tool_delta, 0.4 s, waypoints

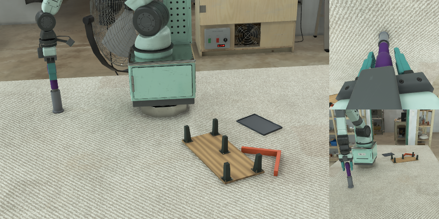R -484 676 1828, -1 100 -1, -24 1 97, 51. Camera 840, -2 42 91, 100 4 0

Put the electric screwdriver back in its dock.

R500500500499500500505
